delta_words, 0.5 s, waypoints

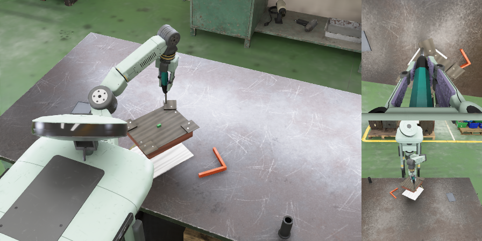R -81 1119 1411, -9 100 3, 94 10 -32, 27. Base. Camera 1448, -1 69 73, 100 1 0

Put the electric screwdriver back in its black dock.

R right 1 up 3 tipnear 1 close 27
